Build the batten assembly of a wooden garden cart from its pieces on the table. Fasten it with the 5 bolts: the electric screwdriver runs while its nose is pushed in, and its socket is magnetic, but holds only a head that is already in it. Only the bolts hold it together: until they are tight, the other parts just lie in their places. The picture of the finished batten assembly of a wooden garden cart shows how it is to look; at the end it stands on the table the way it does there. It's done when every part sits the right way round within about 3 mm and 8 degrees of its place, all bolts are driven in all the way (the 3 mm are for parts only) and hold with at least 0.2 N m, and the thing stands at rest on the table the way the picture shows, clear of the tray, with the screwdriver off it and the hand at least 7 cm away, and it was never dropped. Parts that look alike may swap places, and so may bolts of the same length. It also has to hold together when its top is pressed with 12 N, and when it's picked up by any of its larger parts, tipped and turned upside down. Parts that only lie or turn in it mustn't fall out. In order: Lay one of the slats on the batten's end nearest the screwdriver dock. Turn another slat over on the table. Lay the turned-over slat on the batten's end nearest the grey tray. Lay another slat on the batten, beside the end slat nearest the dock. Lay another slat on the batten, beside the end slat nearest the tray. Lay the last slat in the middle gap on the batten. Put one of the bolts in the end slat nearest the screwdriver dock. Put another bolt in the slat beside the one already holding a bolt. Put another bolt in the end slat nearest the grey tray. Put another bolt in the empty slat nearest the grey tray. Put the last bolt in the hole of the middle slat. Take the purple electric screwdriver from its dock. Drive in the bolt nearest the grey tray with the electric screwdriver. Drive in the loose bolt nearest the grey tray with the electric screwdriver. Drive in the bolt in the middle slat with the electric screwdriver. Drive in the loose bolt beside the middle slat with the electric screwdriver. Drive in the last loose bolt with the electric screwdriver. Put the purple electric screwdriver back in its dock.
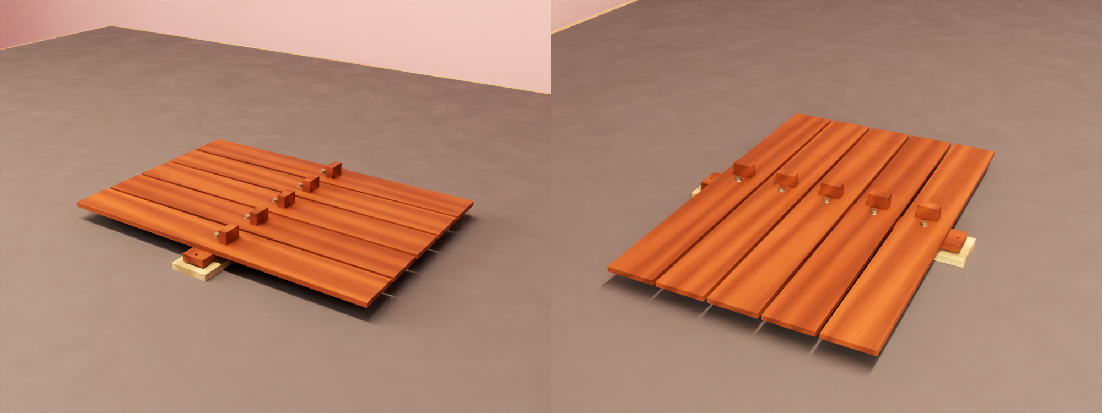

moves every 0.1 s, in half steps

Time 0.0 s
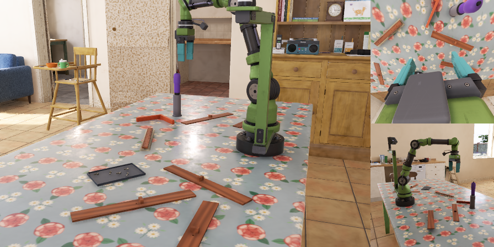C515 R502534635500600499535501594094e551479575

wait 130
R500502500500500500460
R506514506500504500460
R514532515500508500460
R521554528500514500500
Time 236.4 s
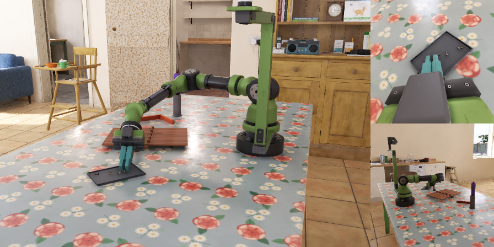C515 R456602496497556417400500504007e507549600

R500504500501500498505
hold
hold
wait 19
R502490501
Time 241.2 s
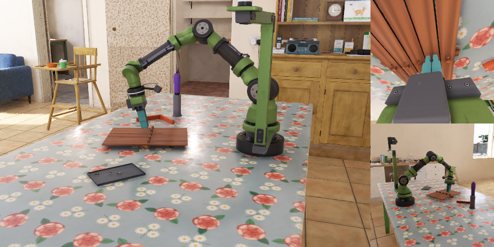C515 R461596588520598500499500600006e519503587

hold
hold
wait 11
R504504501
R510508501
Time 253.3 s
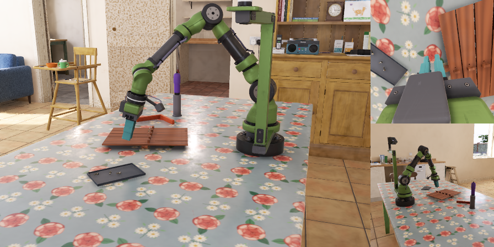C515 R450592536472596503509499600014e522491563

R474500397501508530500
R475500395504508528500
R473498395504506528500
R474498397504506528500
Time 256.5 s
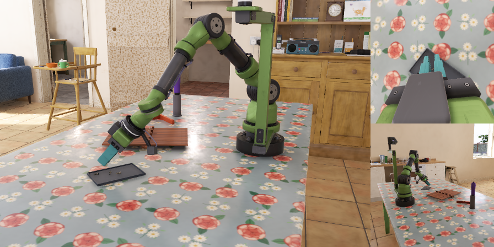C515 R441596494434574513519500598014e519499525

R542510492506502527500e519502466
R545512491505500529500e509508471
R538514493504500527500e499514477
R525516495503500518500
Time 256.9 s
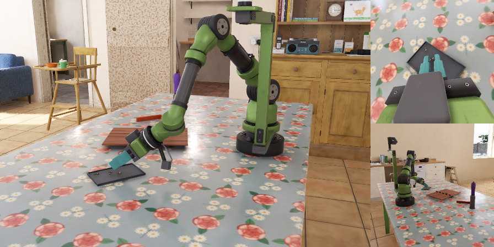C515 R449598493421559516519500598014e522500518

R511520497501500509500e486520491
R503520499
R499516502e484514505
R500510500
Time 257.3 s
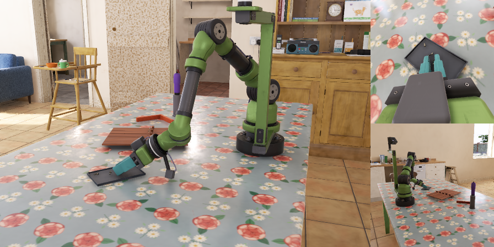C515 R451602492418556516519500598014e519503517

hold
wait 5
R502504501
R501500503
hold
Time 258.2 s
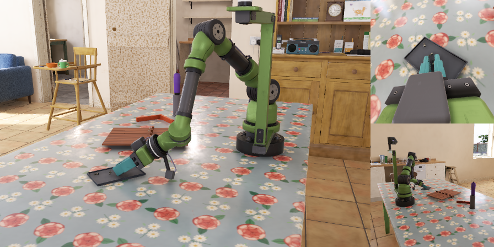C515 R451602493418555516519500598014e519504518

R500500500
R501500498500500500496
hold
R500500500500500500496
R500500500500500500505
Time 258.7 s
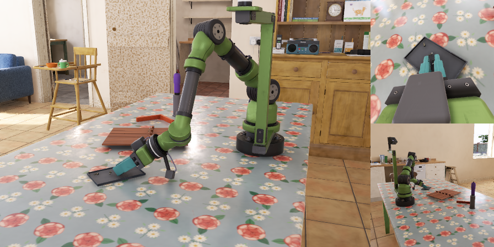C515 R451602493418556516519500598010e519503518

hold
R500500500500500500505
hold
R500500500500500500505
hold
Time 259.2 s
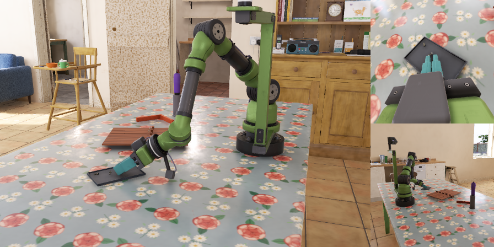C515 R451602493418556516519500598006e519503518

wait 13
R499486502
R499466502
R501456511498500493500
R504454528497498484500
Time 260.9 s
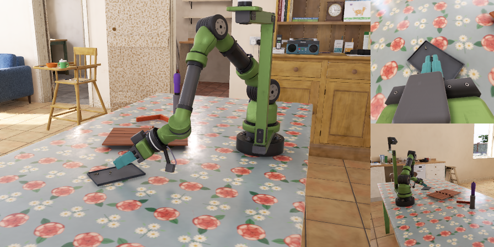C515 R451596494419557516519500598006e521499521

R507466557497496470500
R512484581495494456500
R514496588492492451500
R514500582492492453500
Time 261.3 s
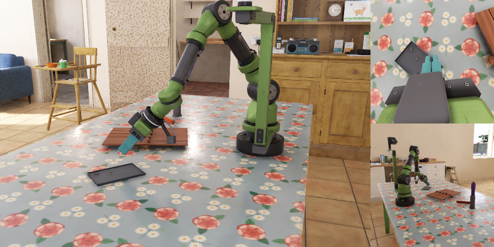C515 R453592509438578510515499599006e526488538

R513500578493494456500
R509500576495494456500
R509498576497492457500
R512498581498492455500e480520590
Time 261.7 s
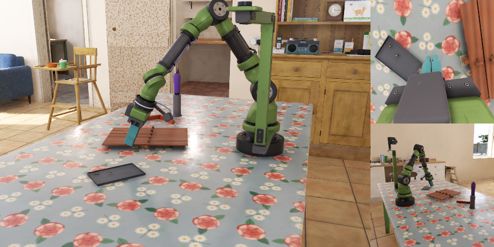C515 R455591525465594504510499599006e525487556

R517496591496490448500
R521496599495490442500
R522500597497490444500
R517508585499490451500
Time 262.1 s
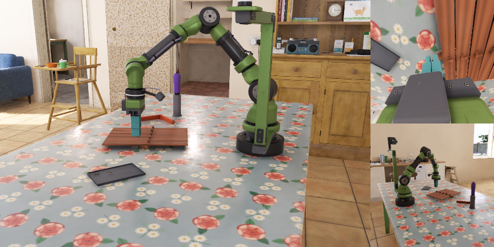C515 R459590545503600499503501600006e520495572

R512518567500492460500
R508524542500494473500
R506526521
R504520508501498496500
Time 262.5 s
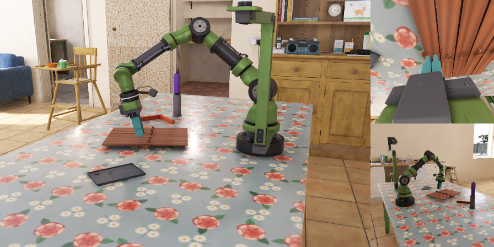C515 R461595555524597499499501600006e513502575

R502510501503500499500
hold
R500500500
hold
hold
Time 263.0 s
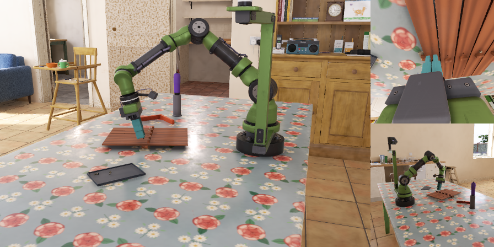C515 R461596555524597500499500600006e513503574

hold
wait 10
R504504499
R509510499
R511512499
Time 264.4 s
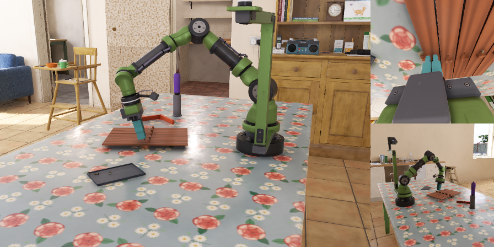C515 R463597555524597500499500600006e513503575

R506510500
R502508501
hold
R498504499
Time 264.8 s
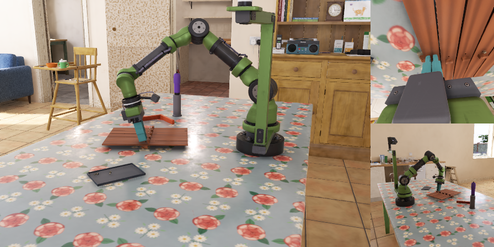C515 R463599555524597500499500600006e513503575

R498506499
R500508500
R500506500
R500504500
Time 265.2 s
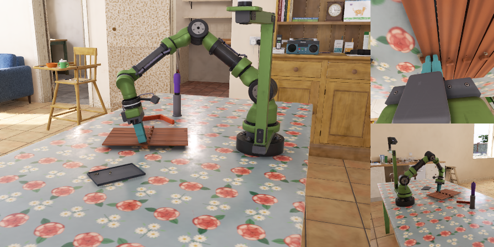C515 R463600555524597500499500600006e512504575

R500502500500502500500
hold
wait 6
R500500500500500500514
R500500500500500500508
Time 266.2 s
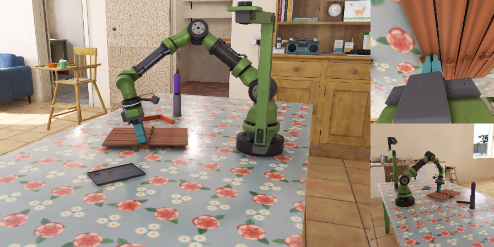C515 R463600555524597500500500600006e512504575

hold
hold
hold
hold
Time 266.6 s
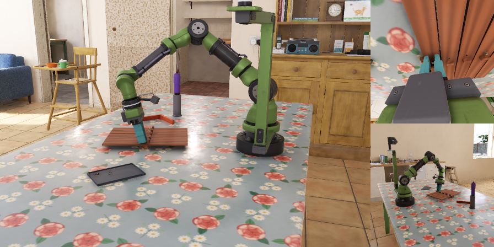C515 R463600555524597500500500600014e512504575

hold
hold
hold
hold
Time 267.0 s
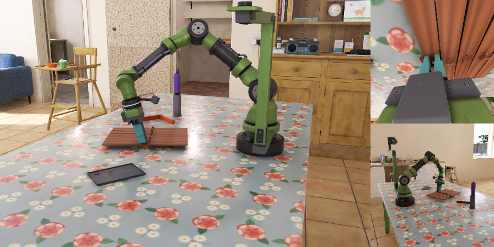C515 R463600555524597500500500600014e512504575

hold
hold
hold
hold
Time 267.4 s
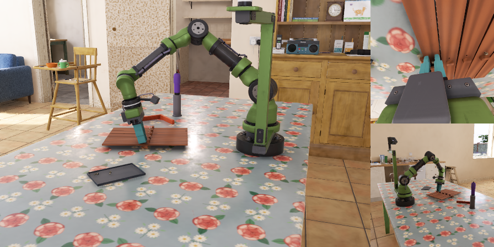C515 R463600555524597500500500600014e512504575

hold
hold
hold
hold
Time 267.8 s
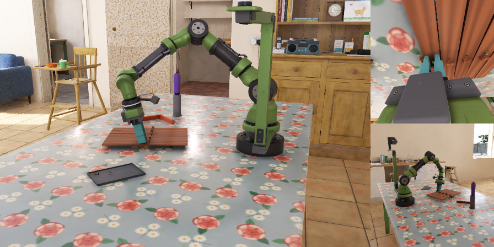C515 R463600555524597500500500600014e512504575

hold
hold
hold
hold
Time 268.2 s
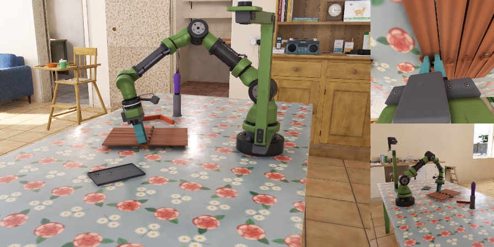C515 R463600555524597500500500600014e512504575

hold
hold
hold
hold
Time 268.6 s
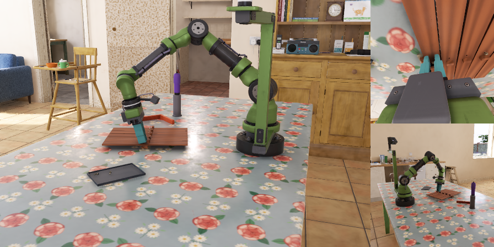C515 R463600555524597500500500600014e512504575

hold
hold
hold
hold
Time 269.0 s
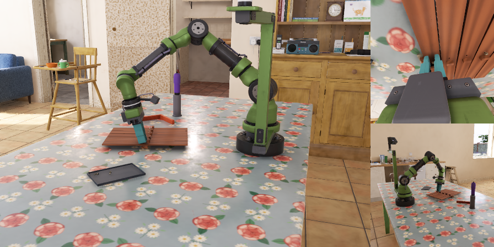C515 R463600555524597500500500600014e512504575

hold
hold
hold
hold
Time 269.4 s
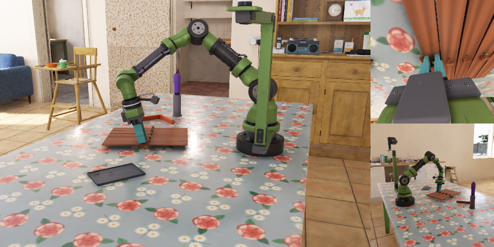C515 R463600555524597500500500600014e512504575

hold
hold
hold
hold
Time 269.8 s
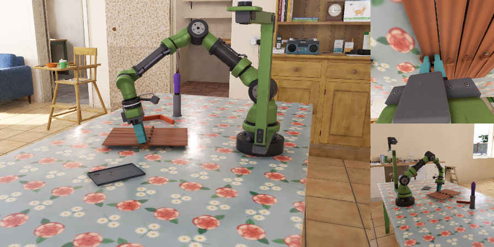C515 R463600555524597500500500600014e512504575

hold
hold
hold
hold
